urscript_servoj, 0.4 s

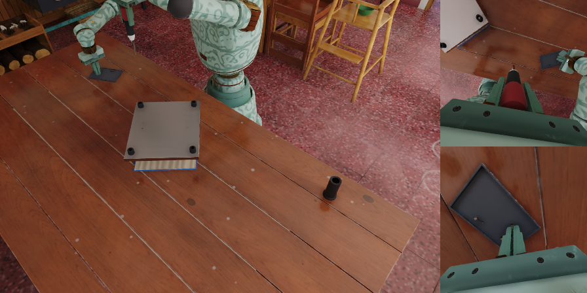R joints 84 32 -83 60 -132 97 -102, 625 -272 15, 0 0 -100, 98 20 0, 2. L joints 124 5 -83 74 -118 131 40, 494 -16 352, 0 0 -100, 25 -97 0, 37. Torso joints 242. Base. Camera 896 1224 972, -38 -56 -74, -82 57 -1
servoj([1.4663, 0.5574, -1.4404, 1.0545, -2.2965, 1.6888, -1.7833]) # right
rq_move(250) # right
servoj([2.1710, 0.0912, -1.4528, 1.2913, -2.0599, 2.2799, 0.6931]) # left
rq_move(168) # left
set_torso([0.242])
set_base([0.000, 0.000, 0.0000])

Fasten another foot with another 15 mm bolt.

servoj([1.4897, 0.5822, -1.4233, 1.0849, -2.2544, 1.7247, -1.8045]) # right
rq_move(245) # right
servoj([2.1737, 0.0906, -1.4530, 1.2906, -2.0596, 2.2818, 0.6922]) # left
rq_move(255) # left
set_base([0.000, 0.000, -0.0003])
